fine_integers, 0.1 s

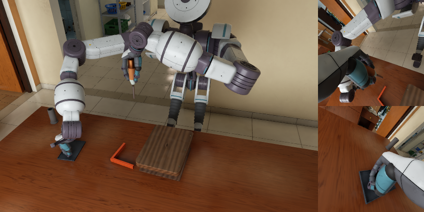R 732 -506 2, 0 1 -100, -53 -85 -1, 0, tips 24 50 133, 28 66 135, 9 54 88. L 516 -184 392, 12 2 -99, 57 82 9, 24, tips 21 -34 152, 33 -79 154, 9 -79 154. Base. Camera 1537 259 971, -79 -24 -56, -28 96 -2
73155,-50569,194,-30121,8647,-24,0,2420,5040,13295,2787,6616,13489,864,5403,8757,51629,-18416,39208,9062,28878,816,2408,2135,-3428,15239,3326,-7894,15376,870,-7858,15364,0,0,0

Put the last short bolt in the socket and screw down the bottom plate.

73151,-50567,179,-30119,8644,-22,29,2491,5482,13114,2854,6303,13321,864,5403,8357,51612,-18416,39309,9063,28878,816,911,2198,-5826,14447,3146,-6686,15031,844,-6853,15026,-2,2,-3
